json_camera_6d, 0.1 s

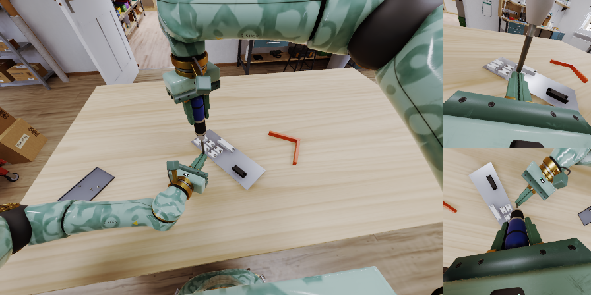R -61 -82 416, 0 62 78, -82 44 -35, 33. L -65 35 547, 36 -58 73, 93 28 -23, 2. Base. Camera 519, 0 -63 -78
{"right": {"position": [-0.061, -0.082, 0.416], "rotation": [0.565, 0.646, -0.513, -0.825, 0.442, -0.352], "gripper": 0.033}, "left": {"position": [-0.065, 0.035, 0.547], "rotation": [0.074, -0.761, -0.644, 0.932, 0.283, -0.227], "gripper": 0.002}, "base": [0.000, 0.000, 0.000]}

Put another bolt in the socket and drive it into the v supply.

{"right": {"position": [-0.061, -0.083, 0.415], "rotation": [0.565, 0.646, -0.513, -0.825, 0.441, -0.354], "gripper": 0.023}, "left": {"position": [-0.065, 0.036, 0.547], "rotation": [0.075, -0.762, -0.644, 0.932, 0.283, -0.228], "gripper": 0.013}, "base": [0.000, 0.000, 0.000]}
